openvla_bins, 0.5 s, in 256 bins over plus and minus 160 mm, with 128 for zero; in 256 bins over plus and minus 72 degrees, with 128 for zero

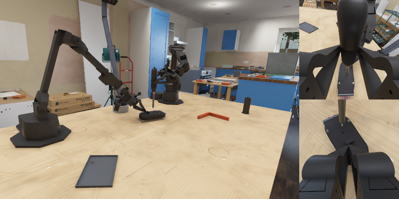R -32 63 969, 69 70 18, 2 23 -97, 0. L 26 -95 917, -86 44 -25, -43 -36 83, 32. Camera 337, 4 -97 -23

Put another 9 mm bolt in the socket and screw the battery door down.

129 130 128 128 128 127 0 129 139 134 129 127 127 83
